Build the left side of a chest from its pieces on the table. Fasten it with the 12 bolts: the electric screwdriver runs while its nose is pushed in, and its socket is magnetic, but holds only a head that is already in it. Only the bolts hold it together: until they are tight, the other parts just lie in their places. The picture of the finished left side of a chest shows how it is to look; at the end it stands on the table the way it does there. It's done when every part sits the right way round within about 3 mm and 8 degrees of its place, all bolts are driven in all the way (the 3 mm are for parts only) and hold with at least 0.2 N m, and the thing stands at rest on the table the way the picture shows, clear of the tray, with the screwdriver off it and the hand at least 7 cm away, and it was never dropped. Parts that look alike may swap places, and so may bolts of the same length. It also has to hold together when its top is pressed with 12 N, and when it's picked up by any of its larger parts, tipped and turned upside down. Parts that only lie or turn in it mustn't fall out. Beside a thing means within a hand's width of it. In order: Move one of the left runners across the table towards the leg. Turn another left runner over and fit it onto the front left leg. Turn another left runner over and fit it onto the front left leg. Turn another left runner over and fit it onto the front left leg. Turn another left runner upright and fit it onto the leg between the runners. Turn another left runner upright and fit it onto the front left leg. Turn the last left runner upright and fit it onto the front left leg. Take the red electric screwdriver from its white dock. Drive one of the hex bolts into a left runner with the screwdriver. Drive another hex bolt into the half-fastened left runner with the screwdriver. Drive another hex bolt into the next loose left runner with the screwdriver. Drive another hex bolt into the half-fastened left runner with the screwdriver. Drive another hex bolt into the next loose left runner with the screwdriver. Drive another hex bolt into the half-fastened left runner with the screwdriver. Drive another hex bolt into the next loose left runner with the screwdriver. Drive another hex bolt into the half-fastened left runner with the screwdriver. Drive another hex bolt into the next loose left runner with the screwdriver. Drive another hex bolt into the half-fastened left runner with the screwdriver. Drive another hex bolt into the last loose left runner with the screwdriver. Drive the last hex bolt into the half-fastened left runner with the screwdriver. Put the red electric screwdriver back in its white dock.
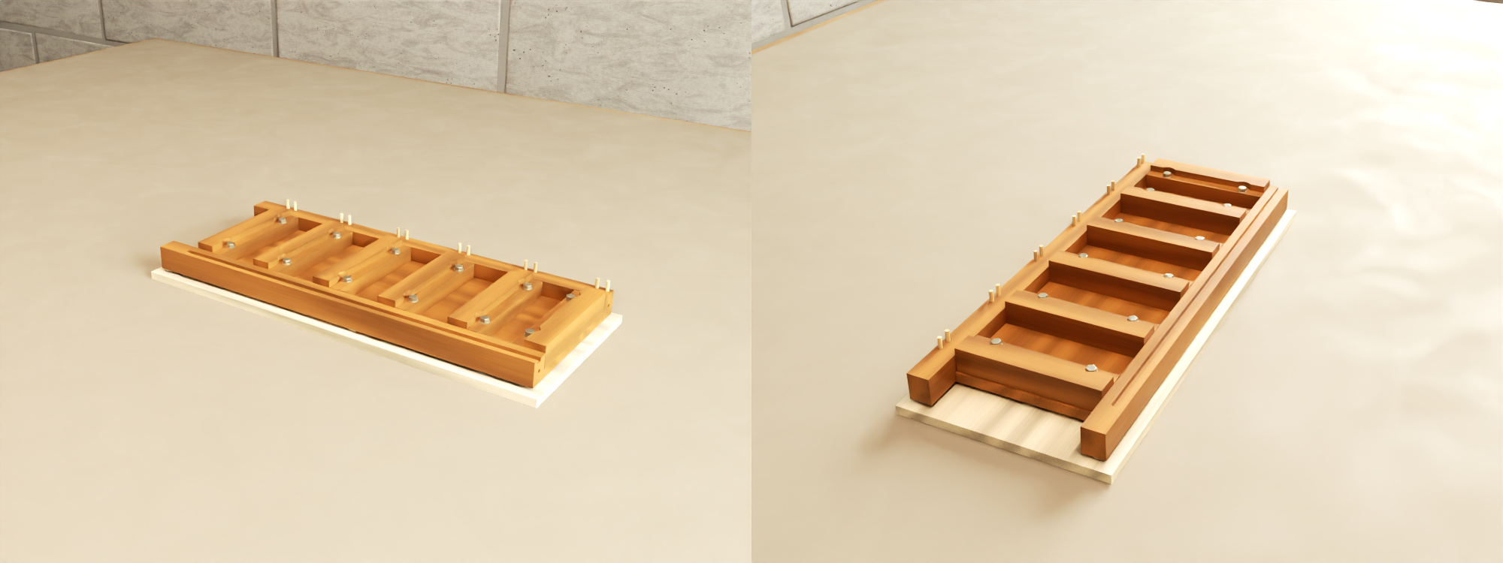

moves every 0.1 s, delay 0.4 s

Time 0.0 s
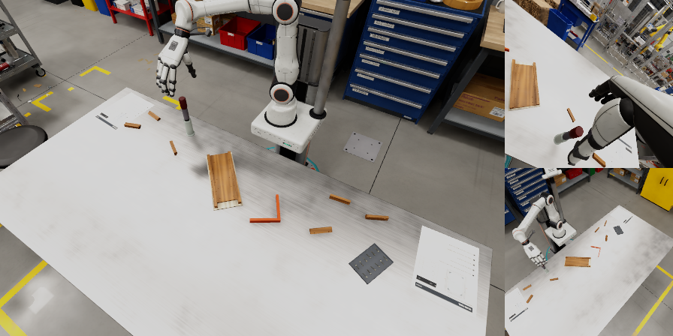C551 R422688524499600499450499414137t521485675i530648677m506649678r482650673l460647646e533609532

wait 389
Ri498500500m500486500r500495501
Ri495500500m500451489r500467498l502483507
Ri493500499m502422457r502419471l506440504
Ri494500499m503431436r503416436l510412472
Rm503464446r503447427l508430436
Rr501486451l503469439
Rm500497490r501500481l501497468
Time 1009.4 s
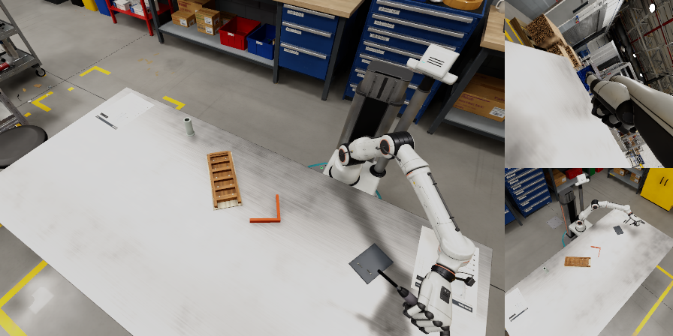C551 R629756293449582473476456413000t580641611i531554585m507551576r483552567l460554586e642699441

R508503497494507486500
R508502498494508486500
R508502499494508485500
R508504499494508485500
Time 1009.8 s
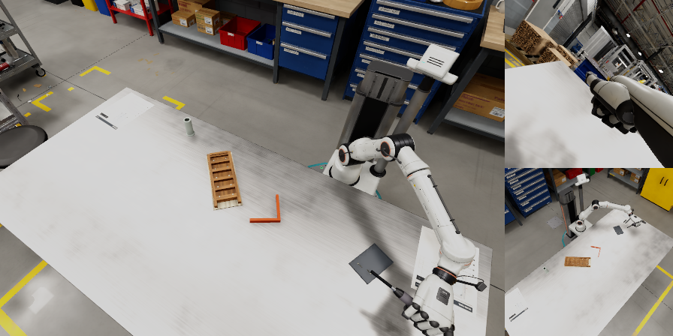C551 R634759290466588467457454422000t580641611i531554585m507551576r483552567l460554586e642700439

R507505498495508486500
R507505498495508486500
R506504499495508487500
R506505500497507488500
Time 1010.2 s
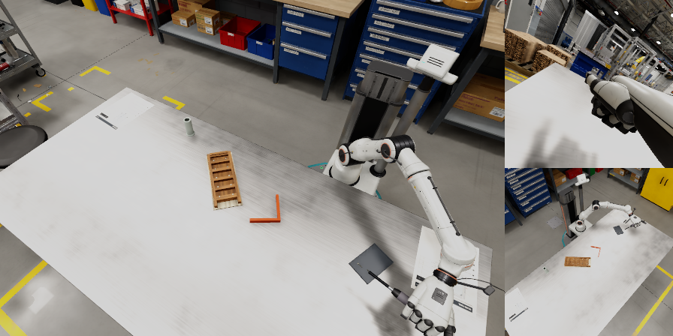C551 R640761287485590459436459435000t580641611i531554585m507551576r483552567l460554586e643701438

R504506500498506491500
R502506501499504494500
R501506502501502497500
R500505503502501499500
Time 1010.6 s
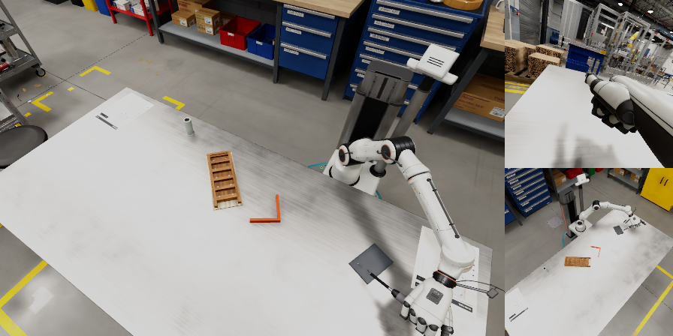C551 R643763285497588452422468446000t580641611i531554585m507551576r483552567l460554586e643702437

R500503502
hold
hold
R499498502
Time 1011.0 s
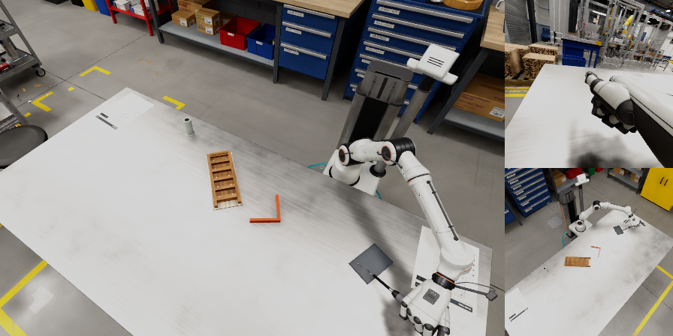C551 R645767285503587450416476452000t580641611i531554585m507551576r483552567l460554586e644703436

hold
hold
hold
hold
hold
